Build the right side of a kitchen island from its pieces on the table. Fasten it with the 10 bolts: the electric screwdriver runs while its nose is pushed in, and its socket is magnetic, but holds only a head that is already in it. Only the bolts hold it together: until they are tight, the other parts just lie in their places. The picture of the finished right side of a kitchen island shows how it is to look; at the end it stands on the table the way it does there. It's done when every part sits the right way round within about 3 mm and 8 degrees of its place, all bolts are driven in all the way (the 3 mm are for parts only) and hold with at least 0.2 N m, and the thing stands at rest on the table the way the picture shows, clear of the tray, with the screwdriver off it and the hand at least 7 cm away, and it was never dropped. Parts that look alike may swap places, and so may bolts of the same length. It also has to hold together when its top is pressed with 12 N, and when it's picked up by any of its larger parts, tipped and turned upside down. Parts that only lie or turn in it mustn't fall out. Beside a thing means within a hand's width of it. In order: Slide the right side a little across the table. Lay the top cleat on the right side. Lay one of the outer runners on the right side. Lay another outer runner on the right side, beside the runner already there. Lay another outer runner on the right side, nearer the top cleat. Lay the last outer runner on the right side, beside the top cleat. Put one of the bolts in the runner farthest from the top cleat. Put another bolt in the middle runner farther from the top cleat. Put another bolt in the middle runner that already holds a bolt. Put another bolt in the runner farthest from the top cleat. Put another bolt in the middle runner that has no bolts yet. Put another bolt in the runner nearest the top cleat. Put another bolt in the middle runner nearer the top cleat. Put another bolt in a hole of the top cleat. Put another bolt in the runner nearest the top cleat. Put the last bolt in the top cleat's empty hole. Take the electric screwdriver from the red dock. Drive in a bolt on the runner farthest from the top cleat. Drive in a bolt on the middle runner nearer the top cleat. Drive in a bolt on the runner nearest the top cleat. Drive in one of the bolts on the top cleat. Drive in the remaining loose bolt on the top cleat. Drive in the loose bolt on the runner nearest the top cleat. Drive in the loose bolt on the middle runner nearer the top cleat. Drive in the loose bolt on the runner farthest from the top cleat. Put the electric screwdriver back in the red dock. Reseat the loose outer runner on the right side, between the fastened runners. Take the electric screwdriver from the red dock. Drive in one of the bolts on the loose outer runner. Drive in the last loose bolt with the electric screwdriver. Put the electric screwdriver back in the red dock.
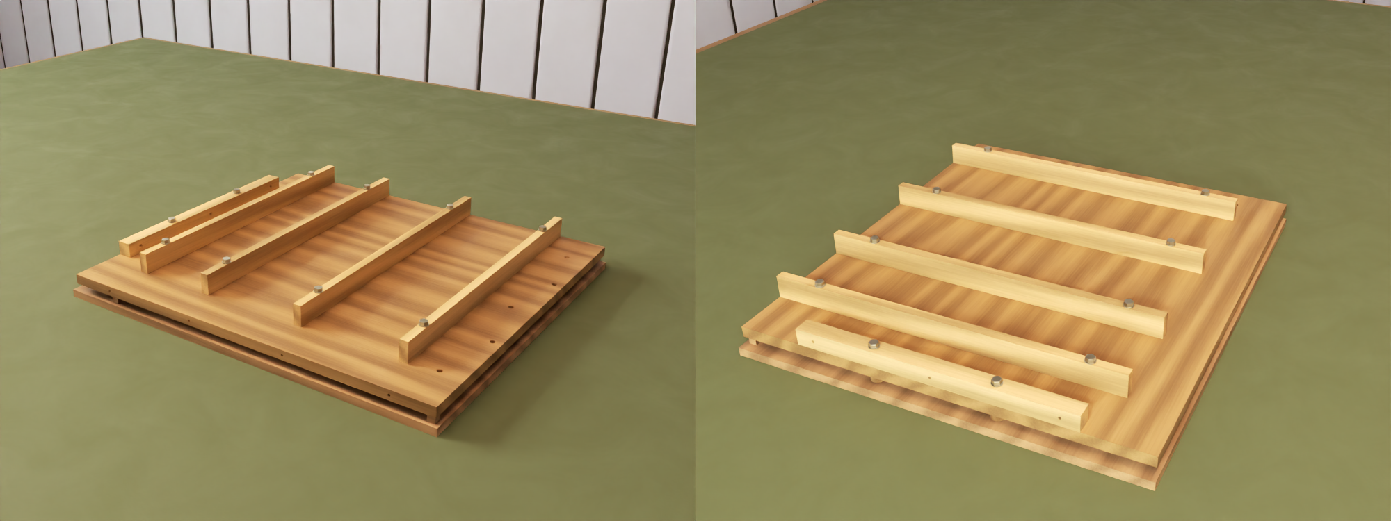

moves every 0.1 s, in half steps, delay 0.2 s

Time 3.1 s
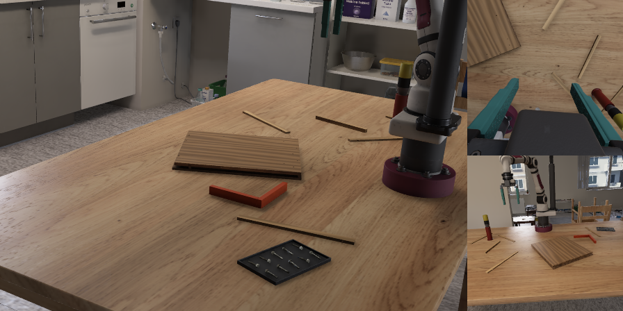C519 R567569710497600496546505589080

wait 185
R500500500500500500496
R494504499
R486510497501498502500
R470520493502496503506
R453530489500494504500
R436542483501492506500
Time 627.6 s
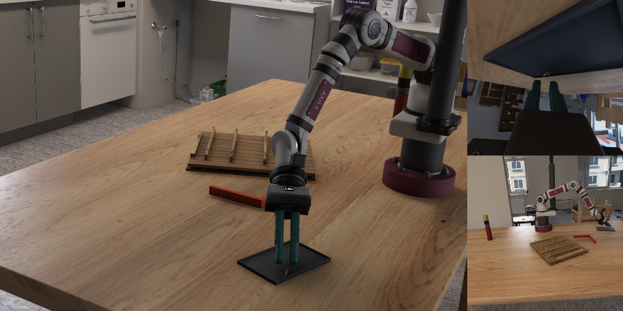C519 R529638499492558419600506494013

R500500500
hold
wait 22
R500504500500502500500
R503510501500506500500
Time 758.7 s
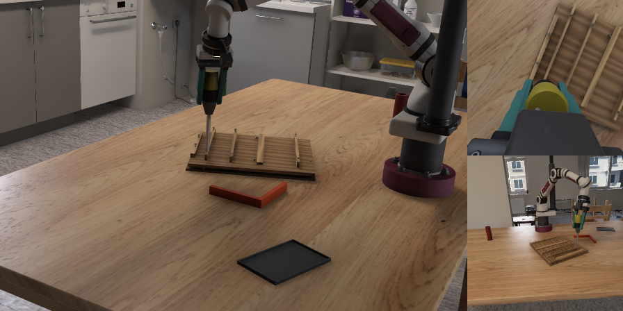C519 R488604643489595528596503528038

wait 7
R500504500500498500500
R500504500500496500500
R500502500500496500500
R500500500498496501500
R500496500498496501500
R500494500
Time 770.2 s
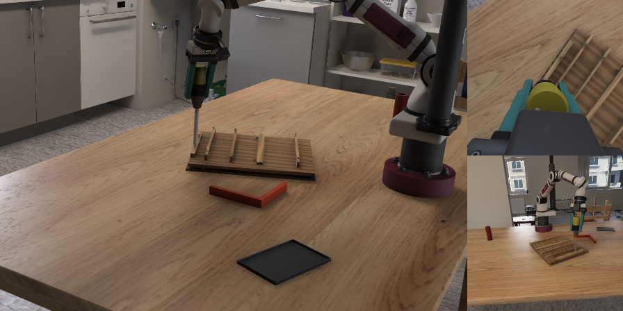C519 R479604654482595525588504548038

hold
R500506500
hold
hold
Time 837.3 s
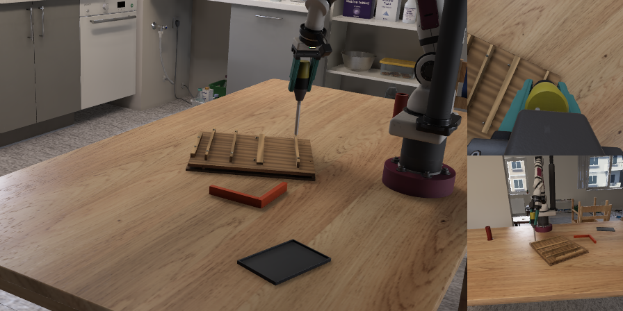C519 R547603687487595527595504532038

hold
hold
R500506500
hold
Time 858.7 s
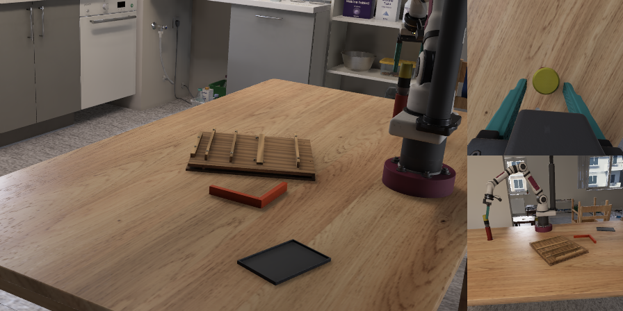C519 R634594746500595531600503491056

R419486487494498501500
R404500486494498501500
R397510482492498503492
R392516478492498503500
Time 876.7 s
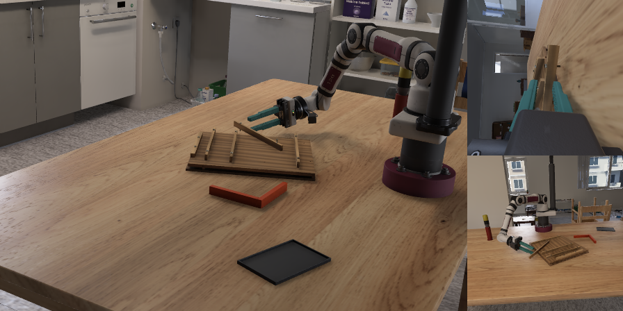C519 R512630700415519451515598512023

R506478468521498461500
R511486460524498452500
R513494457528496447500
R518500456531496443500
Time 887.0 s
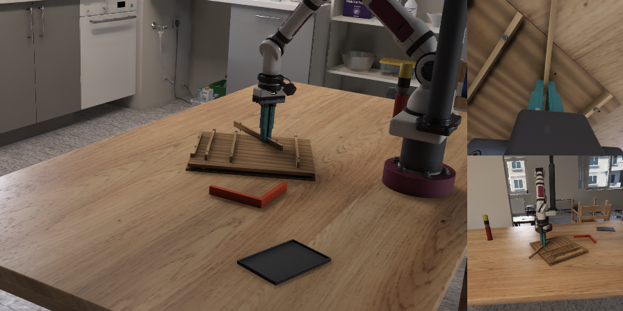C519 R527639679496600498584505554005

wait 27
R500494500
R501488497500502500500
R499482491500508500500
R499480479500514500500
R496482460499526498500
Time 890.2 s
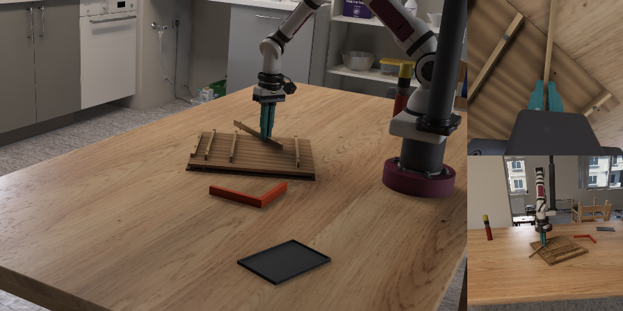C519 R527637678495600498585505553005

R494488440499536498500
R493494424498546501500
R495498416498552501500
R496502422498550501500
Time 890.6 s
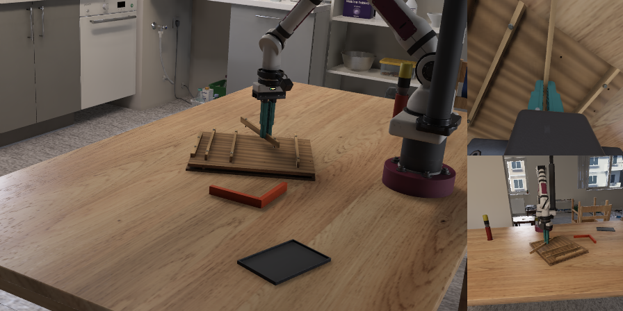C519 R526634669496600500594504534005

R498506436497542499500
R499508456497528499500
R499510472498518501500
R499508487
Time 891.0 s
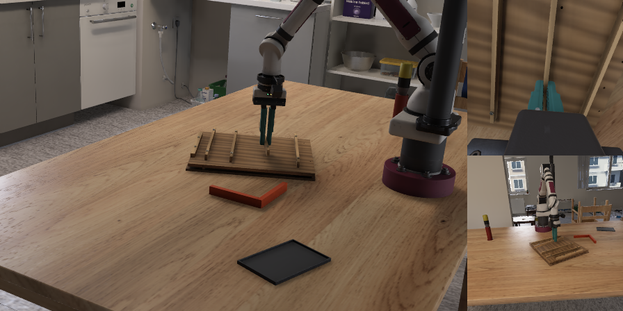C519 R526635654496600501600504502005

R500506496
hold
hold
hold
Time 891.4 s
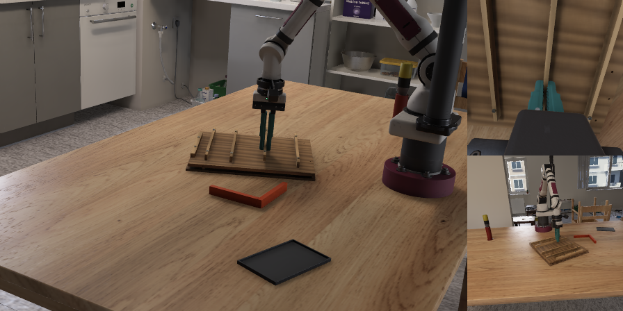C519 R526636651495600501600505497005

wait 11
R500510500
R500518500
R500516500
hold
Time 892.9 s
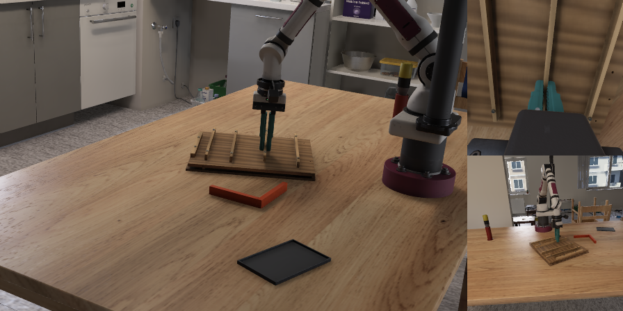C519 R526637651495600501600505497005

hold
hold
hold
hold
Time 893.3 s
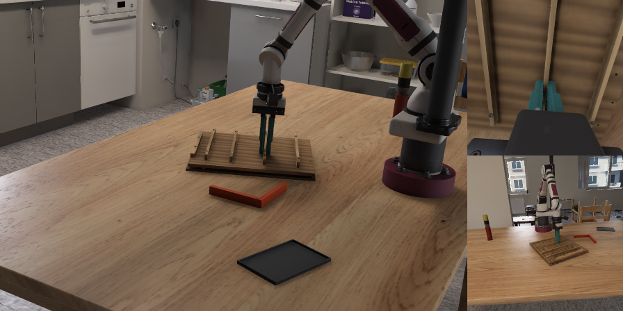C519 R526639651495600501600505497005

hold
R503500501
R503498501
R501498502
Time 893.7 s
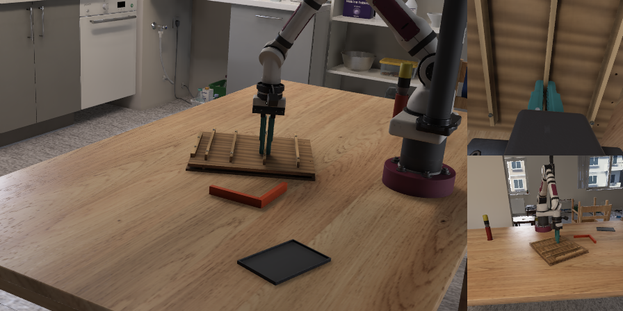C519 R526639651495600501600505497005

hold
R499500503
hold
R498500501
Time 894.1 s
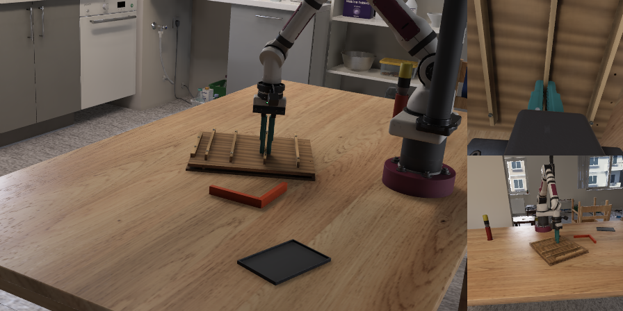C519 R526638651495600501600505497005

R497500499
R496500498
R498500497
R501500497
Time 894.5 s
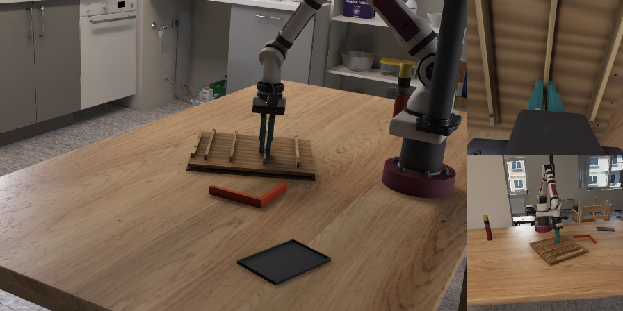C519 R526639652495600501600505497005

R503500498
hold
R503500501
hold
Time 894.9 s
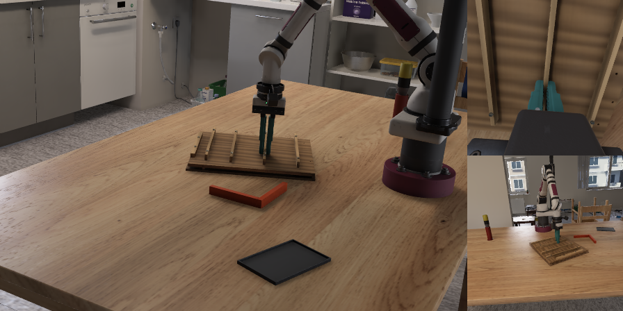C519 R526639651495600501600505497005

R502500503
hold
R499500503
hold
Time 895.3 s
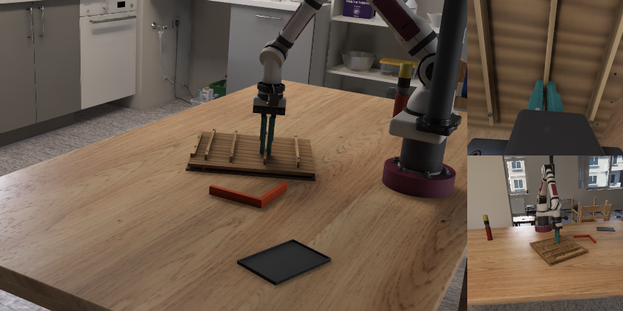C519 R526639651495600501600505497005

R498500501
R499500498
hold
hold
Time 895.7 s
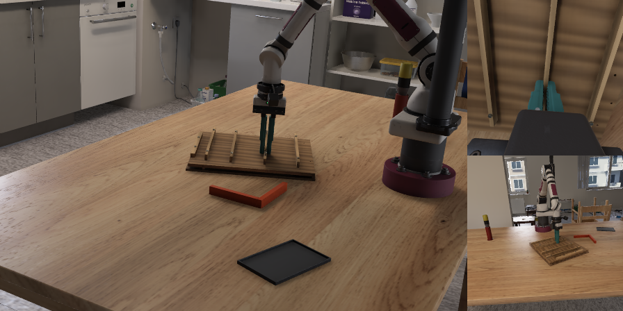C519 R526639652495600501600505497005

hold
R500502500
hold
hold
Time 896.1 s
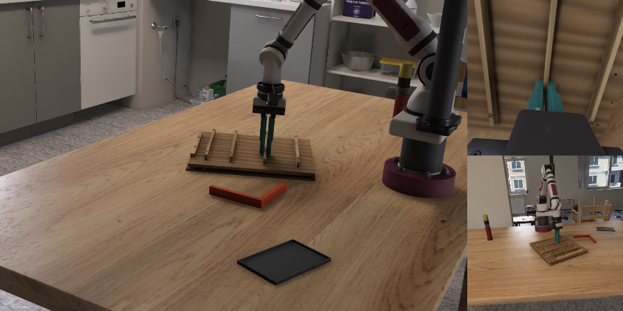C519 R526639651495600501600505497005

hold
hold
hold
hold
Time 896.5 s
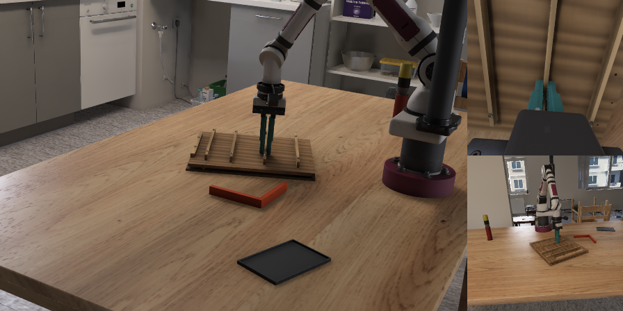C519 R526639651495600501600505497005

hold
R500502500500500500515
R500502500500500500512
hold
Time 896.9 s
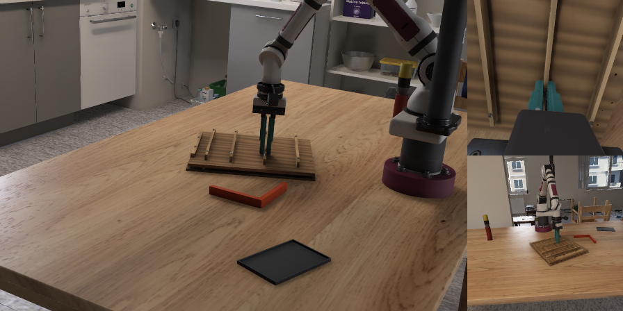C519 R526639651495600501600505497005

hold
hold
hold
hold
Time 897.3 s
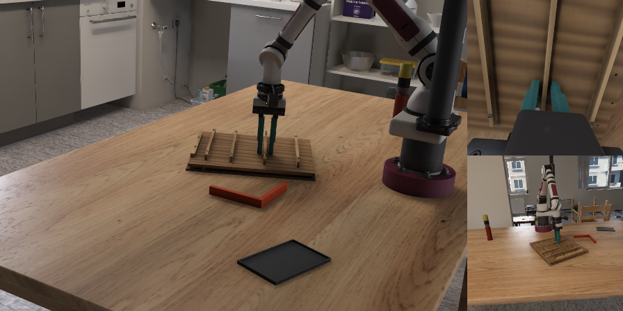C519 R526639651495600501600505497017

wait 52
R500496500
R500492500
R500486500
R500478500
R500470504
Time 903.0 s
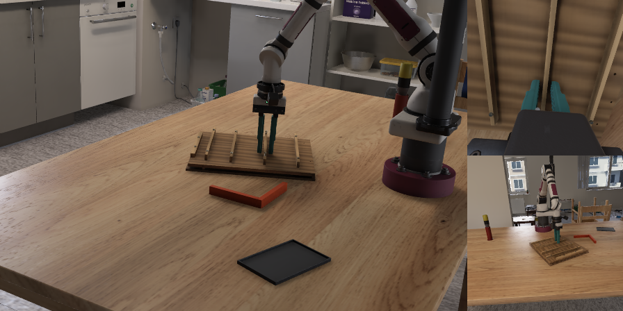C519 R526637651495600501600505497017

R501464509
R504460521502500499500
R507456538502500499509
R511454556503502498500
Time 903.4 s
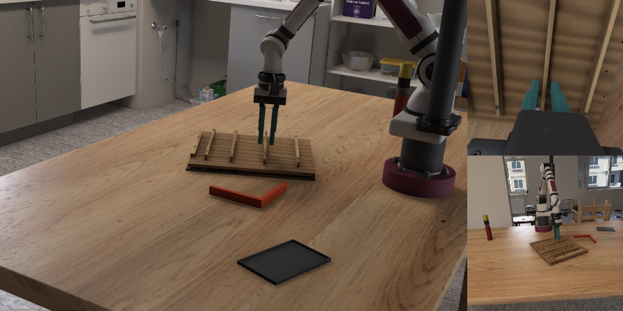C519 R527630654495600501600505497017

R518452574506502499500
R524452584506502499500
R530452590506500499500
R535454591508500497500
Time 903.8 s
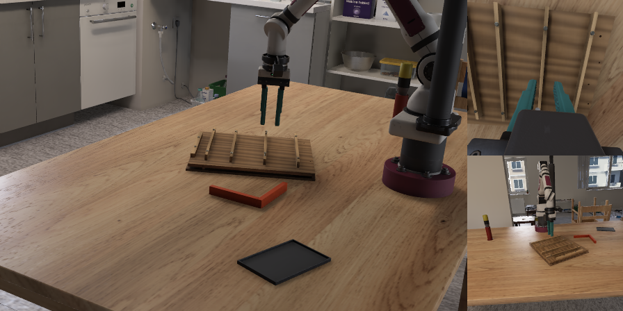C519 R530620668495600504600505496026

R540456591508502497510
R546458589508502497500
R550460589509502499500
R554462587509502499500
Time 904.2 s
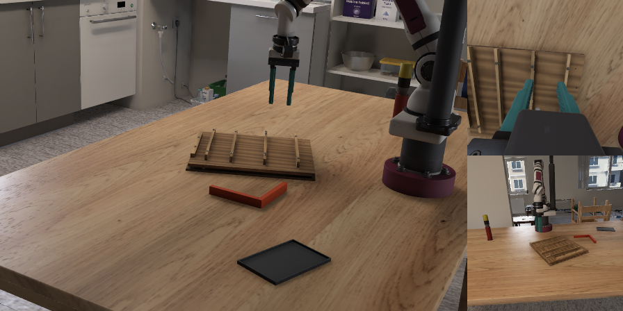C519 R538611686496600507600505495036

R557464585508502497500
R563466583508502497500
R568468580510502496509
R574468577510502496500
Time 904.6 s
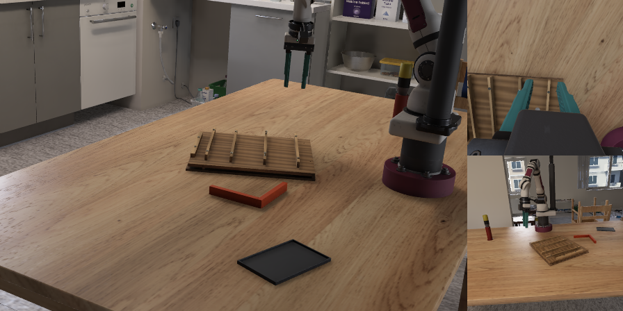C519 R550603704496599512600505494036

R576468573508500497500
R580472568508500497500
R584476563508502497500
R589476560508502497500
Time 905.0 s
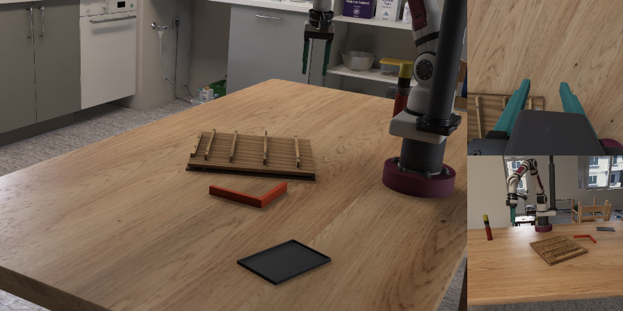C519 R565596719496599517600505494045

R592478558508502497510
R595480551508502497500
R598482548507502496500
R601482541507502496500
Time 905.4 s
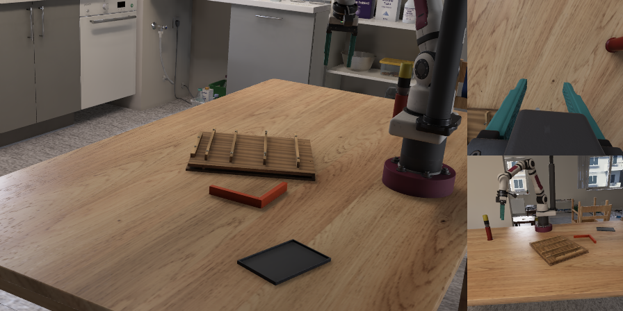C519 R584592731497598521600505493055

R600484537508502497509
R602486531508502497500
R604490527507502496500
R604492523507502496500
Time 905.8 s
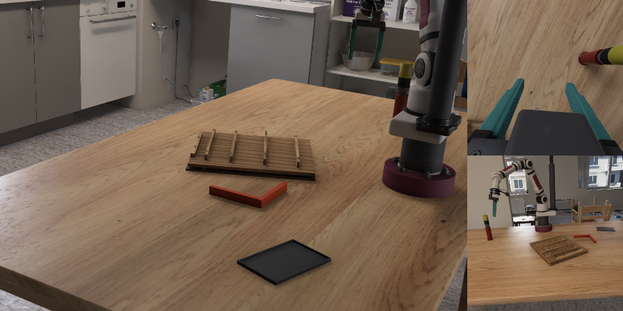C519 R604588739497597526600505492064

R605496517508502497500
R595500512
R580502507505502497500
R559504504
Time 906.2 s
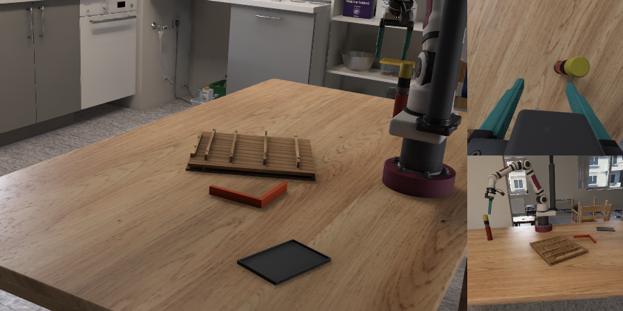C519 R625587743498595530600505492064

R540504501
R522502501
hold
hold
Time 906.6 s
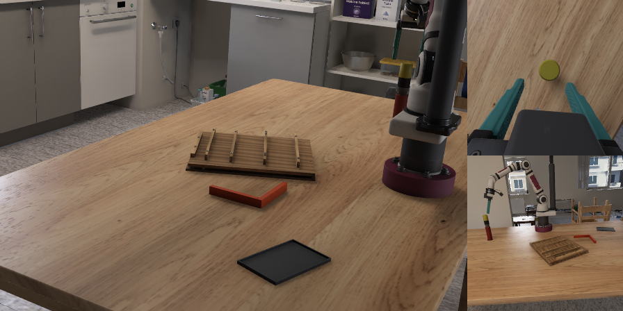C519 R634587743499595531600504491064

R500502500502500499500
hold
R500500500
hold
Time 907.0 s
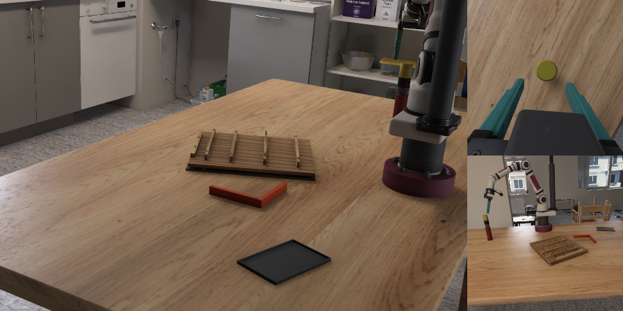C519 R634587743500595532600503491064

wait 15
R501504502
R500512504
R501524509
R504536514
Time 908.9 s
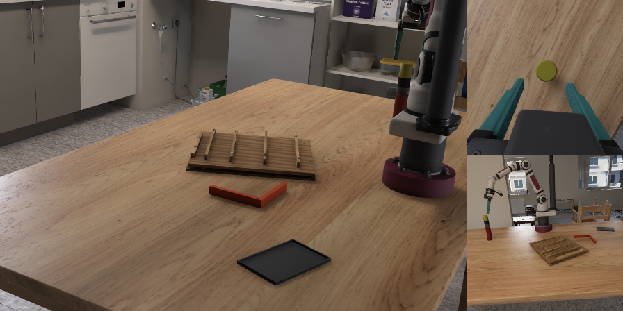C519 R635588744500595532600503491064

R504548518
R504556518
R502556518
R503552517
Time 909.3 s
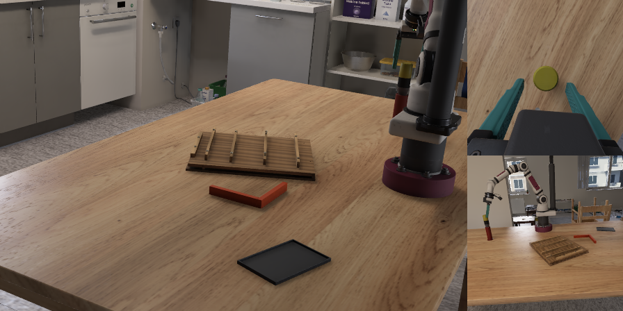C519 R635598747500595531600503491064

R502548515
R503542512
R502532511
R503520508
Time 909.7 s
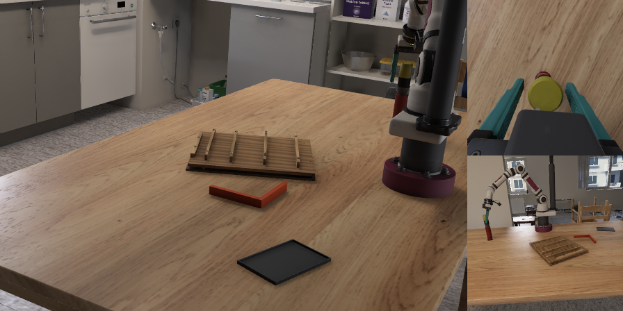C519 R636608750500595531600503491064

R500512504
hold
hold
hold
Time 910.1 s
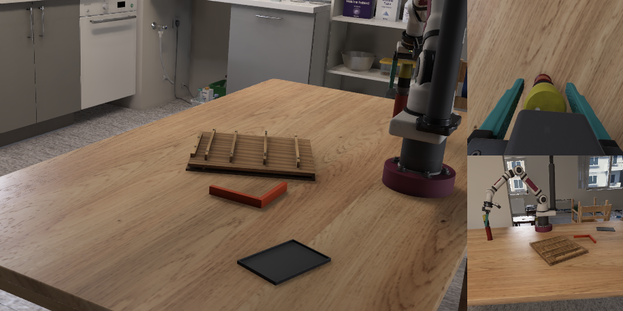C519 R636611751500595532600503491064

hold
R500500500500500500460
R500500500500500500460
R500500500500500500460
R500500500500500500460
R500500500500500500460
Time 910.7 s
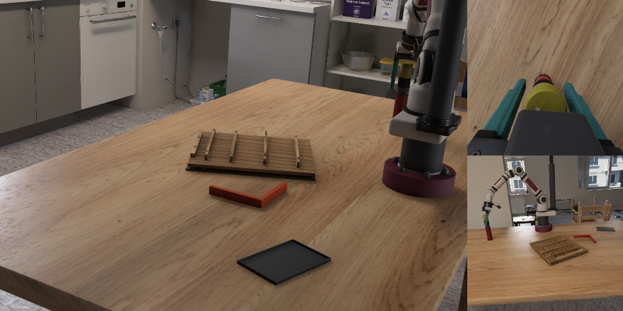C519 R636611751500595532600503491044

R502500499500500500490
R502500499500500500490
R502500499500500500490
hold
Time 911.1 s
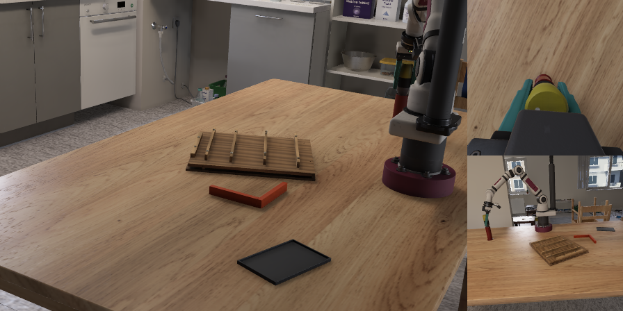C519 R636611752499595532600504491038

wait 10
R502498499
R502490499
R502476499
R501460502
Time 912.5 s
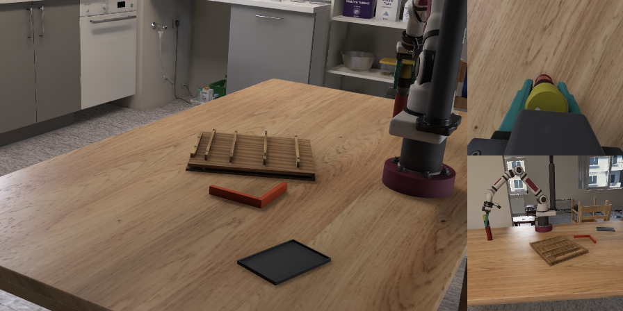C519 R636611751499595532600504491038

R501446502
R500434500
R499428498
R500424500
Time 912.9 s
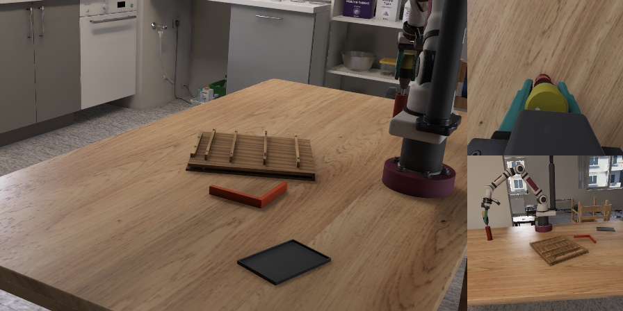C519 R636600751499595532600504491038

R499426503
R501436502
R500448500
R500464500
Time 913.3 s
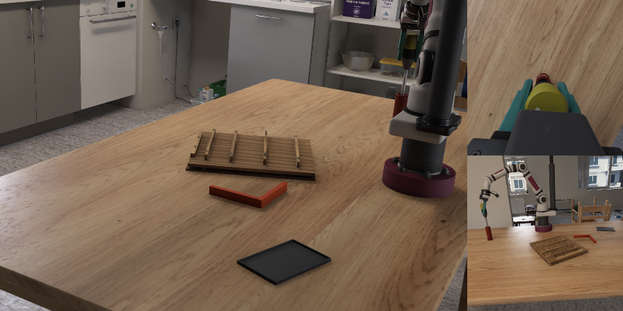C519 R636586751499595532600504491038

R500478500
R500488500
hold
hold
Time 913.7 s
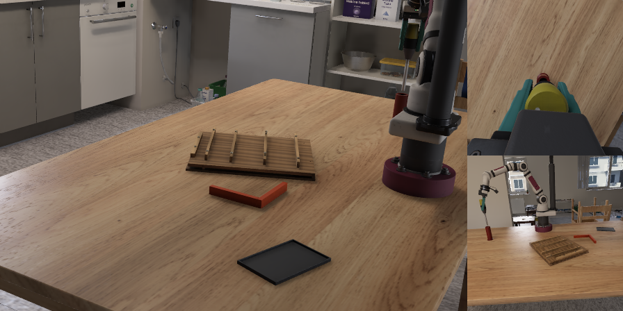C519 R636581751499595532600504491038

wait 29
R497498499
R487498498
R471500499
R451502497500498500500
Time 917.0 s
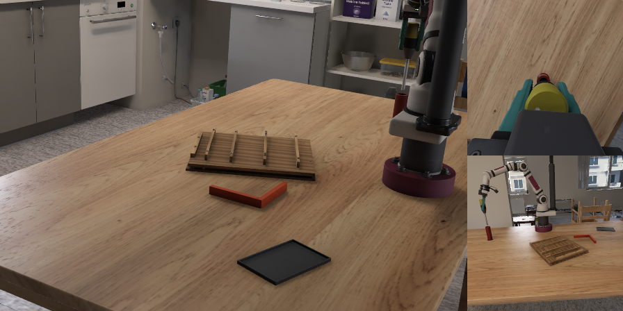C519 R635581751499595532600504491038

R431504496500496500500
R412504491500496500500
R401506484498494501500
R392506478498494501500
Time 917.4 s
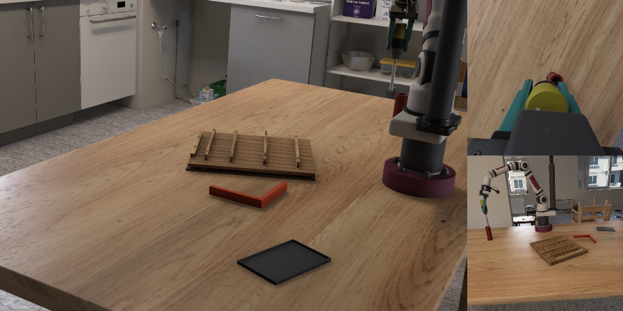C519 R622582750500595532600503493038

R392506473499494503500
R391506469499494503500
R393506465499494503500
R395506459498494501500
